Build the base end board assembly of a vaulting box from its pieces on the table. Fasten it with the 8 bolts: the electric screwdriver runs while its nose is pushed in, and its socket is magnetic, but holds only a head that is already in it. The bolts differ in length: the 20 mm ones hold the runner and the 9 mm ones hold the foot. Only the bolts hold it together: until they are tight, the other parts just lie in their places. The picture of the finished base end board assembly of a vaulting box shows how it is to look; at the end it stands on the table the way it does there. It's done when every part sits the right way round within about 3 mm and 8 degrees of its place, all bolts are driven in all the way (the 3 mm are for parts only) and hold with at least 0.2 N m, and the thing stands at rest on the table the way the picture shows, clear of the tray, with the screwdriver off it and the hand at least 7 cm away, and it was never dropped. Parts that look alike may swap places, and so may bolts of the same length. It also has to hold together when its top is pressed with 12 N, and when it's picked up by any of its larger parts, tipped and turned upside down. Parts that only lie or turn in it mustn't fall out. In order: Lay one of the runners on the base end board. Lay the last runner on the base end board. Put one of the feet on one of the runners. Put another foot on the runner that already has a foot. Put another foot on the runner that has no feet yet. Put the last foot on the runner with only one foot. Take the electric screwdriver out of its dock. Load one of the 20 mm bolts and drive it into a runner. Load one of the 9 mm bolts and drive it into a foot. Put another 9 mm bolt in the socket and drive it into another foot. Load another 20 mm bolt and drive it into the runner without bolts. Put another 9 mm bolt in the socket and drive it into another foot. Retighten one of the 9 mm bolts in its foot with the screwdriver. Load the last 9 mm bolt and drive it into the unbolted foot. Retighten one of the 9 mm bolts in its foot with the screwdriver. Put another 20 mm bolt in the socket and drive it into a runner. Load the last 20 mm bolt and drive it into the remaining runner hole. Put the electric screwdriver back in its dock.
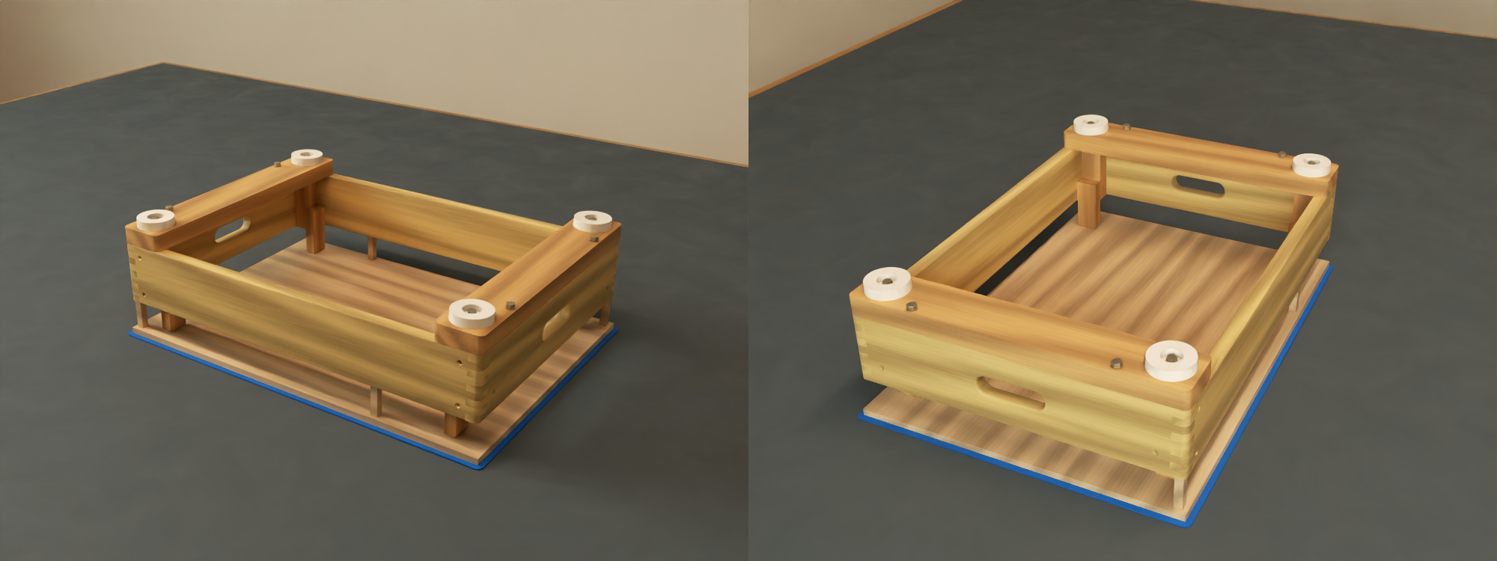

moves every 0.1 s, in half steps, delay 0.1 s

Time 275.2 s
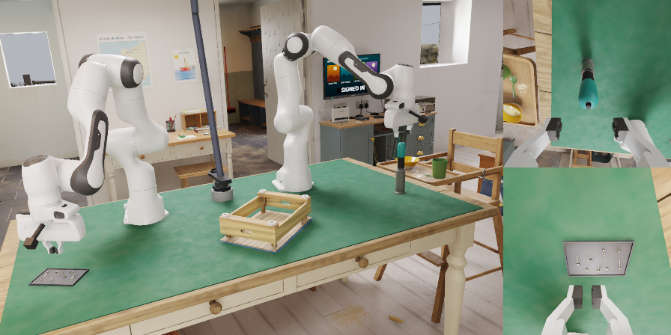C516 R341634533501600500401501515010e380506611 L657593687500600500418500442060e555493727

R475538487
R491530495
R501518498
hold
R500502500498498499500
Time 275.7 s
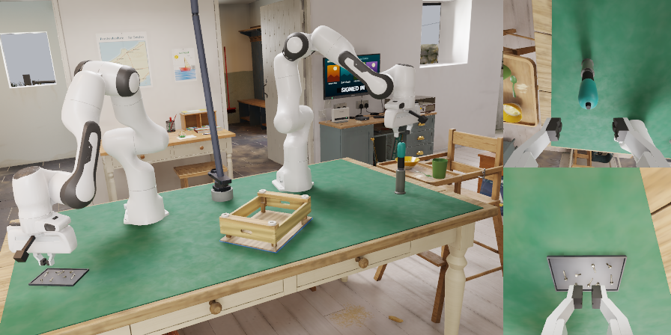C516 R338641531500600500401500515010e379511605 L657593687500600500418500442060e555493727

hold
R500500500500500500500
hold
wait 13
L500502500
L496520501
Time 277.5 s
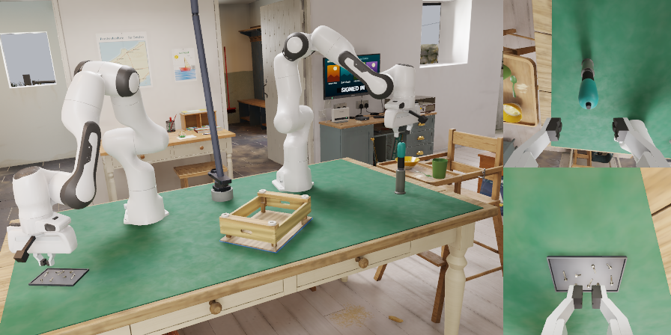C516 R338641531500600500401500514010e379511605 L657593687500600500418500442060e555493727

L493542502
L494552500
L499550497
L501542498
L499536502
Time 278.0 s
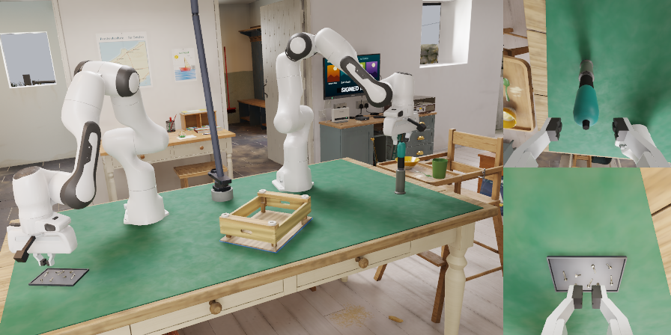C516 R338641531500600500401500514010e379511605 L656603687500600500418500442060e560494724

L499522502
L499512502
hold
L500500500
L500500500500500500460
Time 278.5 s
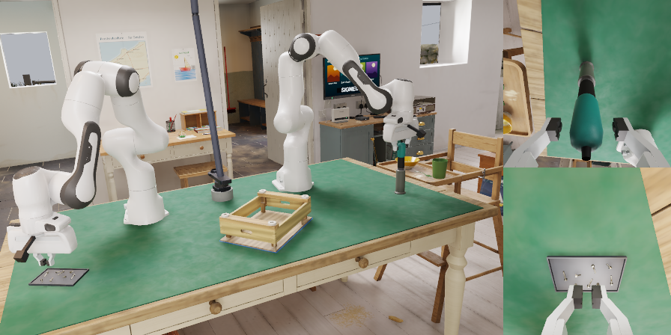C516 R338641531500600500401500514010e379511605 L656608687500600500418500442060e562495723

L500500500500500500460
L500500500500500500460
L500500500500500500460
L500500500500500500490
L500500500500500500490
L500500500500500500490
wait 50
L500488500
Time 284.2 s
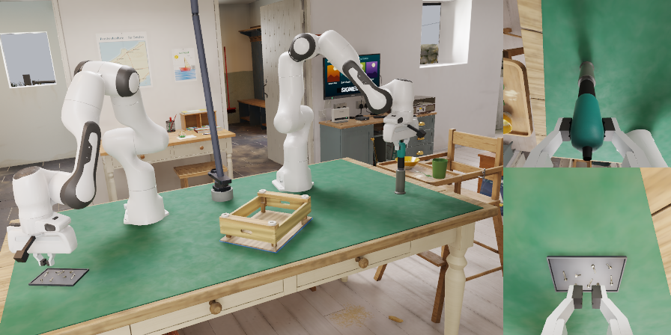C516 R338641531500600500401500514010e379511605 L656607687500600500418500442035e562495723

L500470500
L501440498
L501414496
L501396496
L502388501
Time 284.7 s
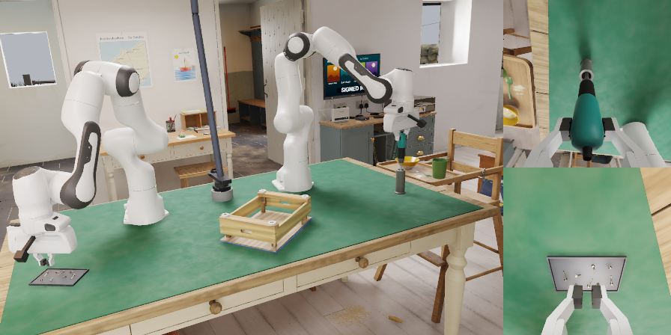C516 R338641531500600500401501514010e379510605 L656591687501600500418500442035e554493728

L496388499
L487392493e458500517
L466420475500506500500
L442454454500512500500
L422480439500514500500
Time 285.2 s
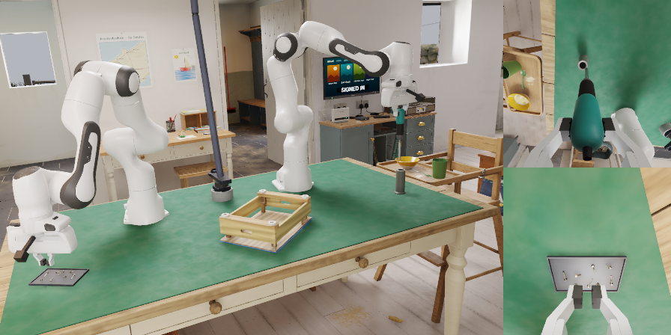C516 R338641531500600499401501514010e379510605 L649569682501600499416500445035e543493734

L414486436500514500500
L412488437500514500500
L411490439500514500500
L413490440499514502500
L416486438499514502500
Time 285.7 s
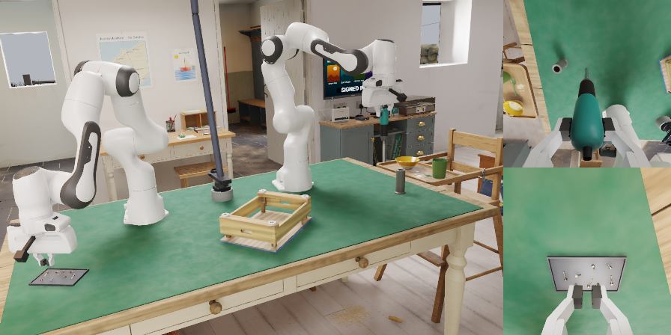C516 R338641531500600500401500514010e379510605 L626566666501600500410501456035e533495740

L413484440499514502500
L409482440500516500500
L405488443500516500500
R502500501 L405492445500514500500
L405494452499514502500e481508512
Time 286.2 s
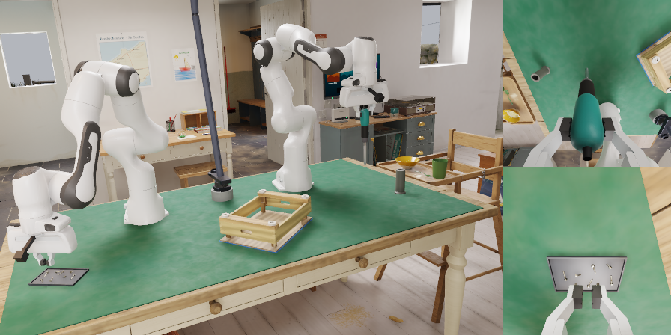C516 R338641531500600500401500514010e379510605 L602564651501600500405501468035e528497745

L401492455499514502500
L400490458499514502500
L399488462500514500500
L399486467500516500500
L399484467499516502500
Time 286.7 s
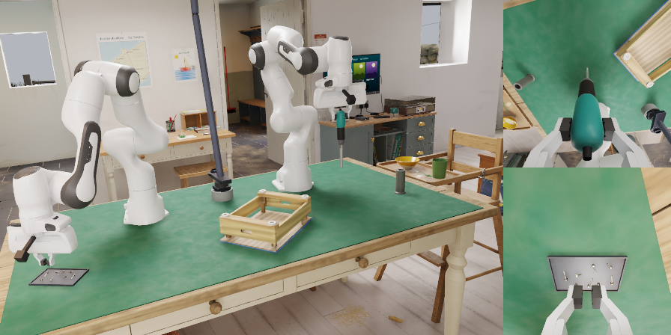C516 R338641531500600500401500514010e379510605 L576561641501600500402501481035e524499749

L397482466499514502500
L394482463499514502500
L395486461500514500500
L398490460500514500500
L399492460499516502500e503494480
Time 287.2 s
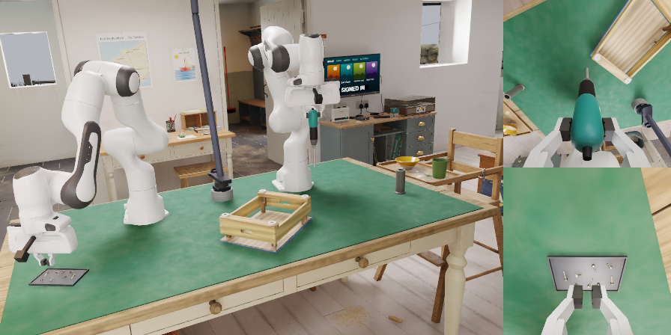C516 R338641531500600500401500514010e379510605 L549558631501600500400501494035e525499749

L403492462499516502500
L405488462499514502500
L405486462499514502500
L401486463499514502500
L399488467500514500500
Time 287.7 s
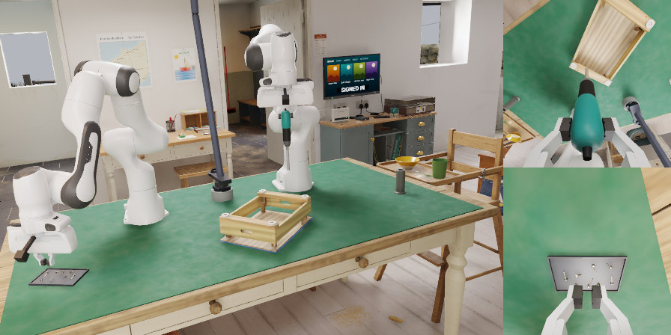C516 R338641531500600500401500514010e379510605 L523555621501600500400501507035e527496742

L397490466500514500500
L397490466499516502500
L397490466499516502500
L396488465499514502500
L396488465499514502500
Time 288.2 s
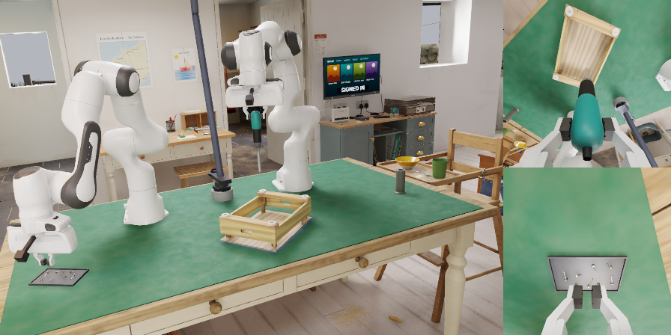C516 R338641531500600499401500514010e379510605 L495553613501600500402501520035e531494727

L400488465499514502500
L404488464499514502500
L411488464499514502500
L420490470499512502500
L431494474499510502500
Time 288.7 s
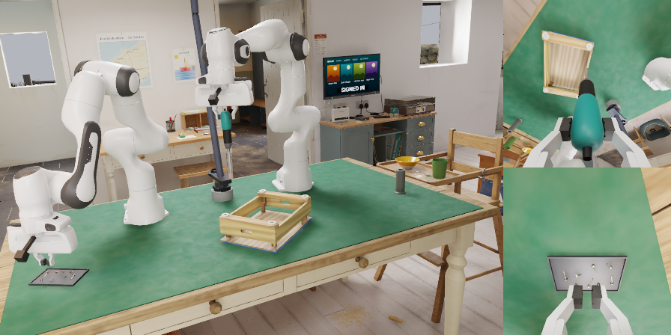C516 R338641531500600499401500514010e379510605 L471550604501600499405501532035e537497705

L446496479499508502500
L462498487500506500500
L479498495
hold
L498498499
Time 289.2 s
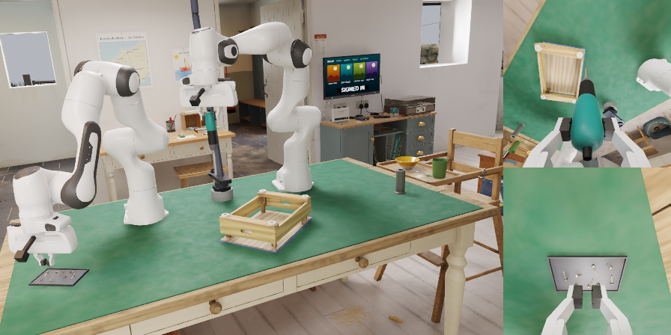C516 R338641531500600500401500514010e379510605 L462550601501600499407501536035e537500695

hold
hold
hold
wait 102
R498500499500488500500
R498502499500468500500
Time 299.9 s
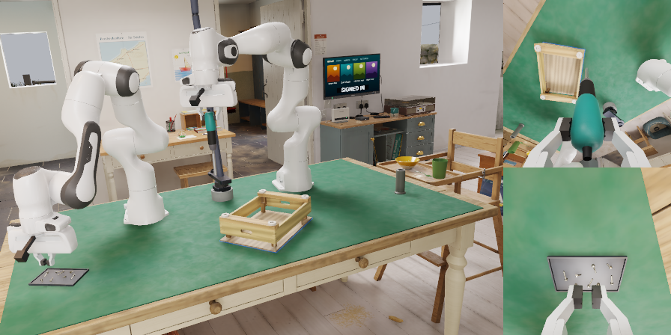C516 R338641531500600500401500511010e379510605 L462550601501600499407501536035e537500695

R497504501500448500500
R496506505500436500500
R496506505500428500500
R498506506500426500500
R500506506500426500500
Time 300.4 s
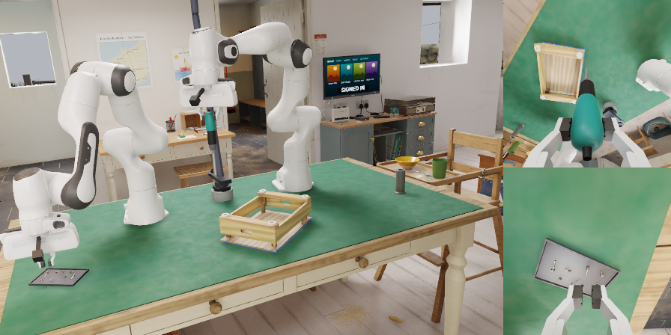C516 R337642532500600500411500454010e375510606 L462550601501600499407501536035e537500695

R497508508500426500500
R498508506498426499500
R498506506499428497500
R498506506501428498500
R495506507500426500500
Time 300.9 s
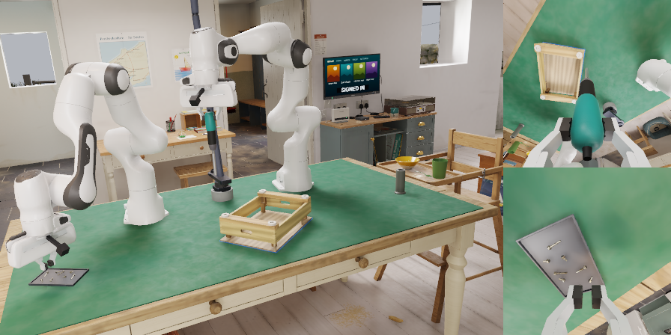C516 R337644534501600501461501408010e369510607 L462550601501600499407501536035e537500695

R497508508500426500500
R495506507500426500500
R498506506500426500500
R497506508500428500500
R499508508500428500500e487502502
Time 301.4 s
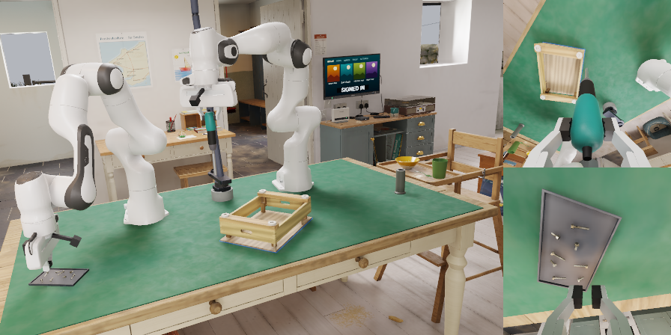C516 R336646535500600501529501404010e364510608 L462550601501600499407501536035e537500695

R497508508501426498500
R498508506501426498500
R496506505498428499500
R501506504498426499500
R498506506500426500500
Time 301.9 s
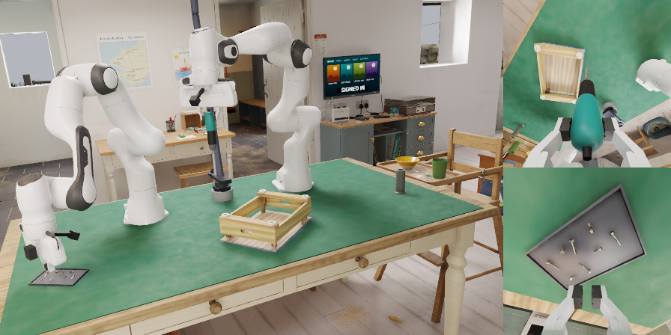C516 R335647537500600500584501445010e359511609 L462550601501600499407501536035e537500695

R498506506500426500500
R495506507500428500500
R496510505500432500500
R497520503500440500500
R499528504501458498500
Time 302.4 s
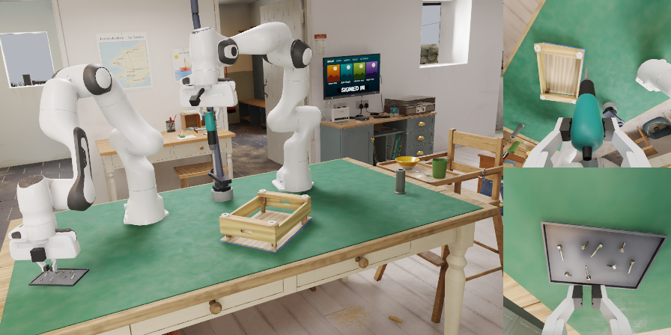C516 R335650538499600500600501507010e354513610 L462550601501600499407501536035e537500695

R499530504501482498500
R497520501500496500500e484514492
R500510500
hold
hold
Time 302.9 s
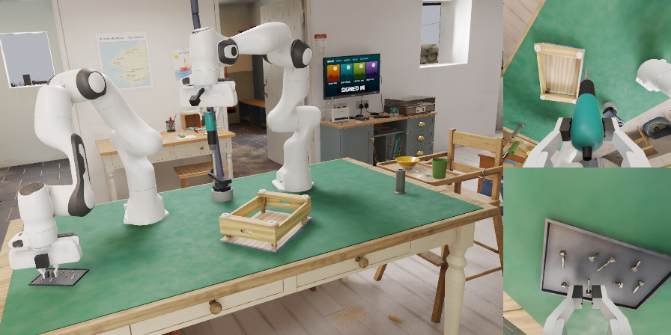C516 R335655538499600501599501516010e350515608 L462550601501600499407501536035e537500695

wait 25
R502502501
R502504501
R502506501
R500506500
hold
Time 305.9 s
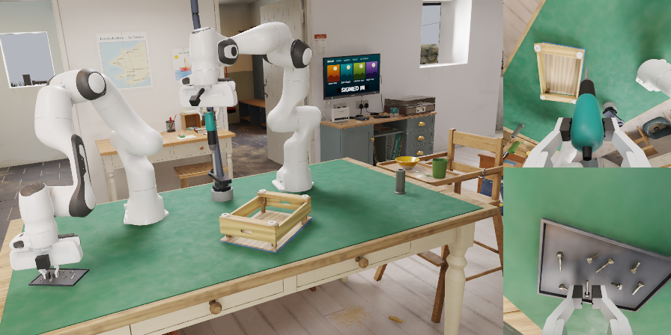C516 R335656538499600501599500516010e350516608 L462550601501600499407501536035e537500695

R500504500
R500504500
R502506501
R500504500
hold
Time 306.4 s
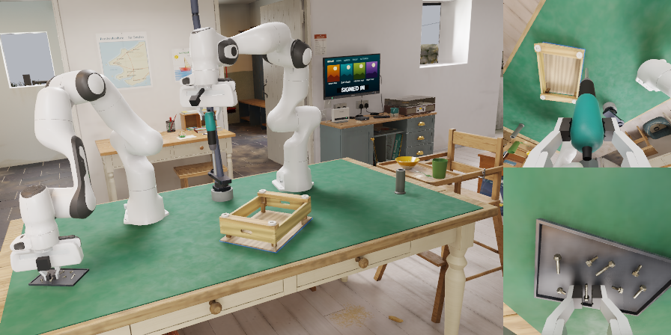C516 R335657538499600501599500516010e350517607 L462550601501600499407501536035e537500695

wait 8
R500500500500500500490
hold
hold
hold
hold
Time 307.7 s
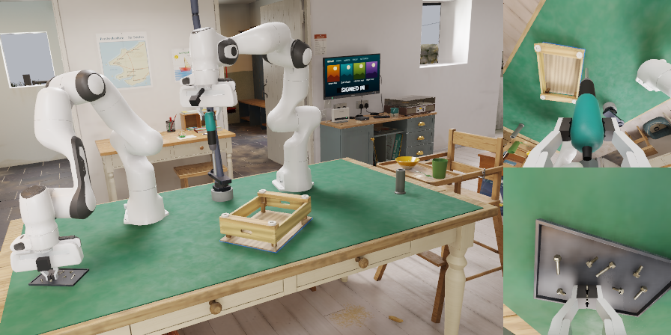C516 R335657538499600501599500516002e350517607 L462550601501600499407501536035e537500695

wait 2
R500496500
R500492500
R500486500
R500482500
R500480500
R500480500
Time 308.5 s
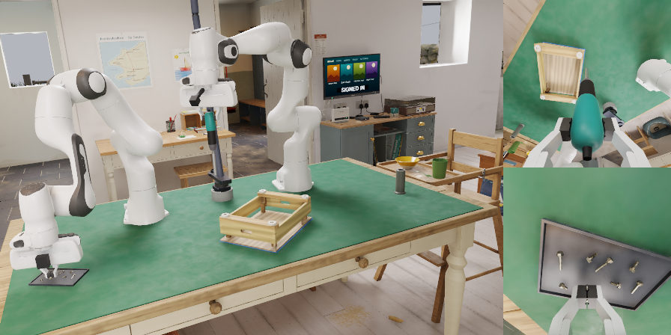C516 R335654538499600501599501516002e351515609 L462550601501600499407501536035e537500695

R500486500
R500494500
hold
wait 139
R500490500 L494498498
R500472500500502500500 L482500491
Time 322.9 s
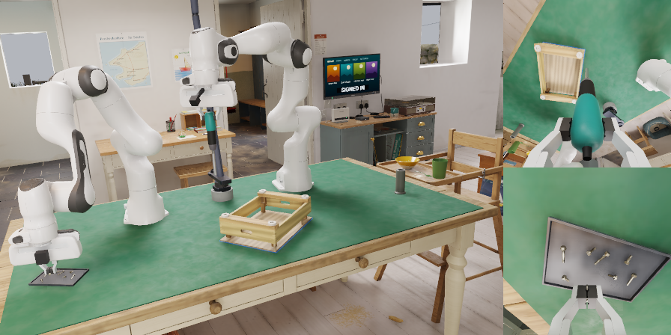C516 R335651539499600501599500516002e351513611 L462550601501600499407501536035e537500695

R511458506503516497500 L465500485
R533458516508540488500 L449502478
R551466524512560483500 L445508476
R556474526515570482500 L451518476
R561480530519572481500 L468522482
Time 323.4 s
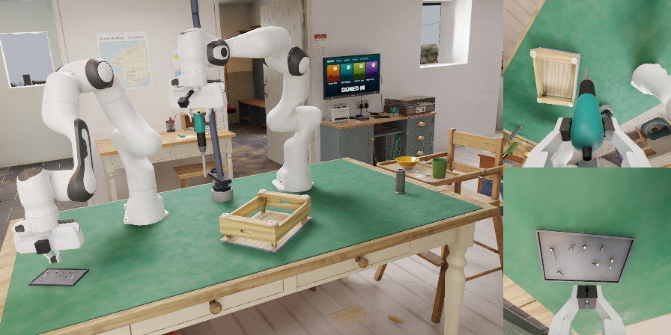C516 R342642542509600505598492483002e357506618 L451551596501600500407501536035e532508682

R563482531524572481500 L484522490e500514481
R563482533528574482500 L497514497
R560482534531574485500
R560482534532572486500
R563482533536568487500 L500496500
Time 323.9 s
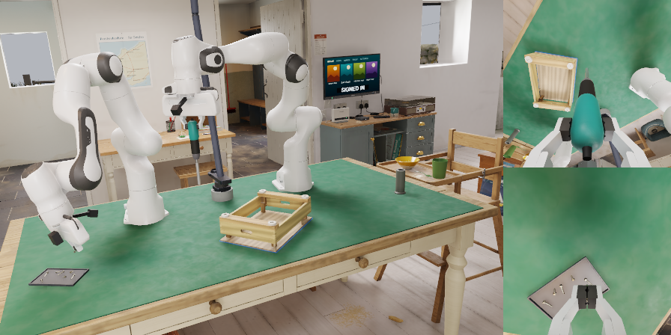C516 R358637551530595514563492423002e364502622 L448555594501600499407501536035e532510680

R561482532538568488500
R561482532542568489500
R560482534544566490500
R563484533548564491500
R561484532549562492500
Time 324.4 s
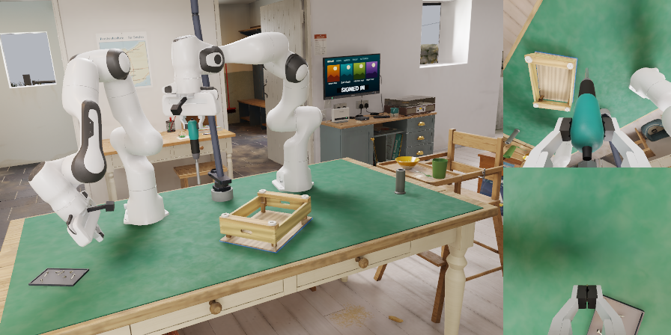C516 R374633559549584522506522403002e369500625 L448555594501600499407501536035e532510680

R561484530553560493500
R562480528555558494500
R562480528556556497500
R563482531560552498500
R563482531562550499500
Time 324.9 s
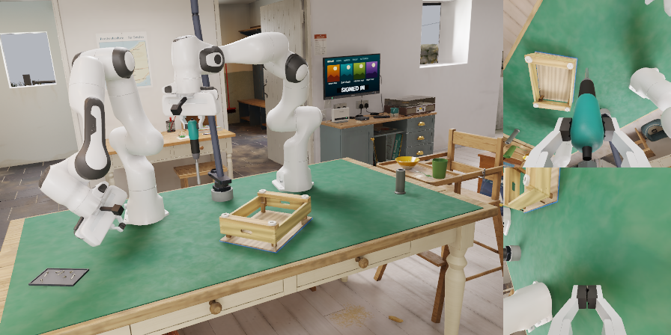C516 R391628567566570528460565435002e372499626 L448555594501600499407501536035e532510680

R561480532564548499500
R561476532566544500500
R561474532568542501500
R563476533570540501500
R561480530571536502500
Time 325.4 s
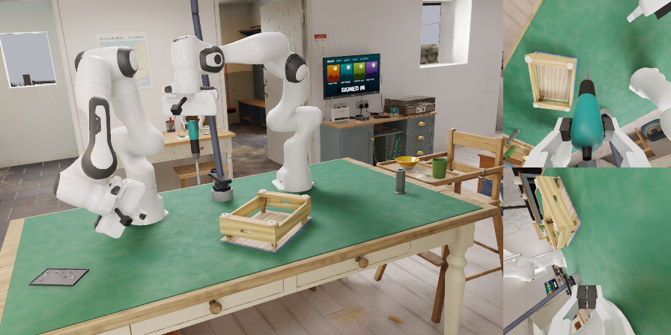C516 R407622575579551534445583503002e374498627 L448555594501600499407501536035e532510680

R560482528571532502500
R560482529573530504500
R560482529575526505500
R557482531575522505500
R554480532577520504500
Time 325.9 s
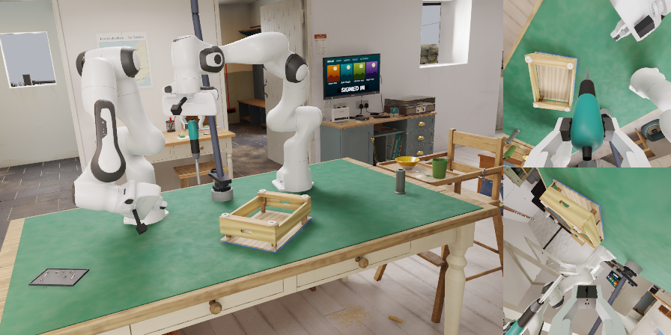C516 R423617582587530538452555568002e376499625 L448555594501600499407501536035e532510680

R560482534575516505500
R570486535570512506500e502508484
R572492536554508504500
R568498535532506501500
R558502529515502501500
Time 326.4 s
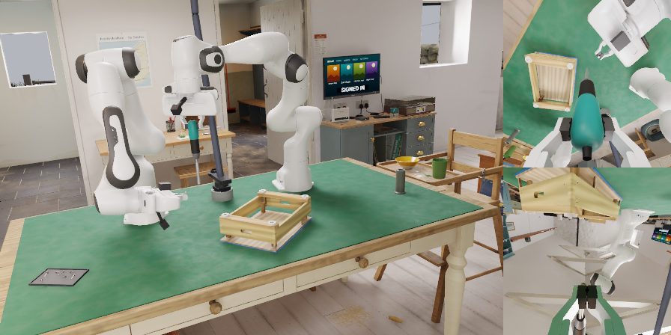C516 R441613591591511540460503592002e378501621 L448555594501600499407501536035e532510680

R540504520
R521502512
R509500505
hold
hold
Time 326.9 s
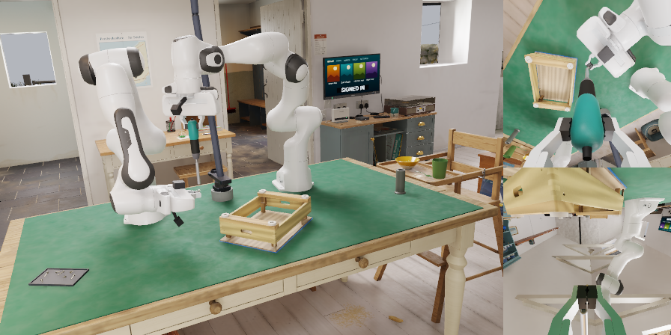C516 R448614595591510540460499592002e380500621 L448555594501600499407501536035e532510680

hold
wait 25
L500502500
L499512504
L498520506
L496520505
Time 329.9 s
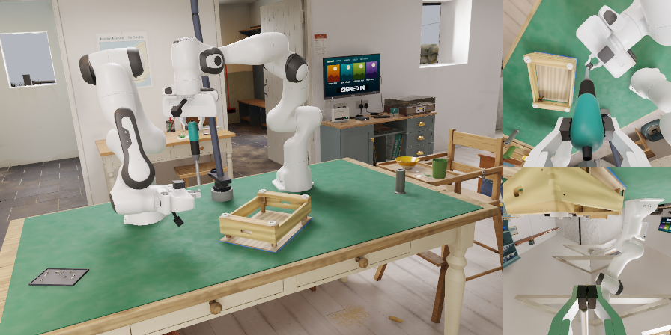C516 R448614595591510540460500592002e380500621 L448558595501600499407501536035e533510680

L497514503
L499508502
L500504500
hold
hold
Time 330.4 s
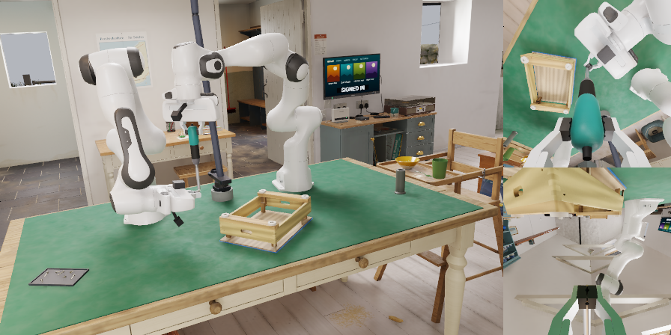C516 R448614595591510540460500592002e380500621 L447560595501600499407501536035e533510680

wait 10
L500500500
L500502500500502500500
L501502498500514500500
L501502498500528500500
L500502500500534500500
L499502502500536500500
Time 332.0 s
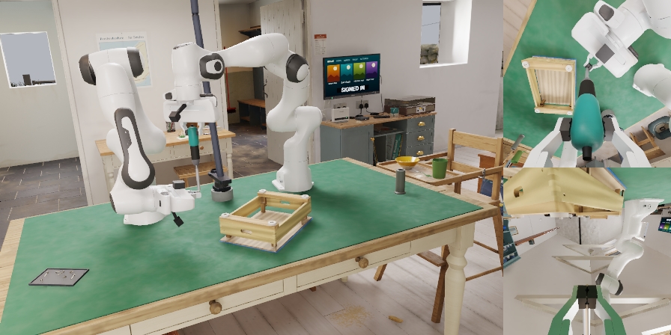C516 R448614595591510540460500592002e380500621 L447561595500600499413501549035e533510679

L499500502500536500500
L503500499500534500500
L503500499500534500500
L500500500500534500500
L499500502500534500500
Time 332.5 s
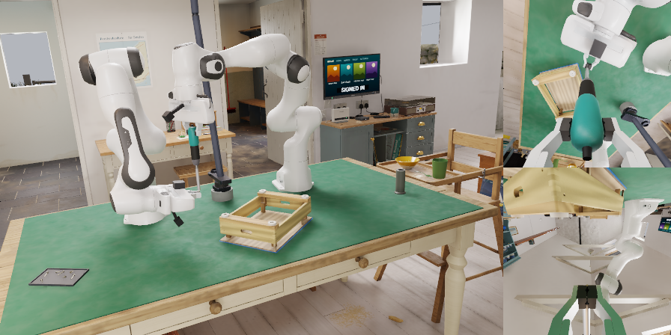C516 R448614595591510540460500592002e380500621 L448561595500600499433501574035e534510679

L500500500500534500500
L501500498500534500500
L501500498500534500500
L501500498500534500500
L500500500500534500500
